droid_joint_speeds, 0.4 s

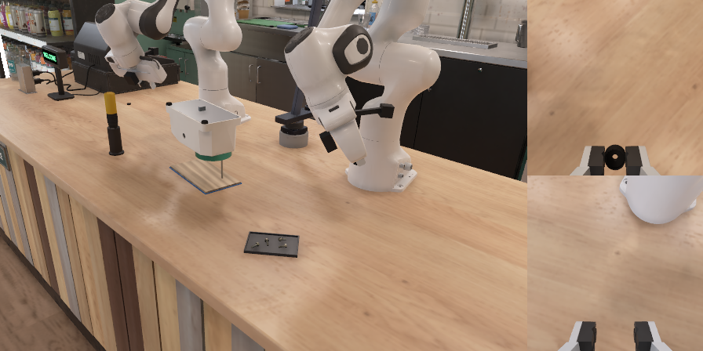R joints 2 -16 -3 159 -10 68 -10, 324 -390 185, -50 -15 -85, -28 96 0, 30. L joints -6 -19 -5 162 -31 59 -33, 334 473 186, -35 36 -86, 71 70 1, 16. Camera 1115 959 547, -65 -64 -42, -71 70 2

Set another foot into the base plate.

[-0.39, 0.05, -0.33, 0.15, -0.44, -0.27, -0.26, 0.63, 0.40, -0.13, 0.34, -0.12, 0.52, 0.41, 0.27, 1.00]
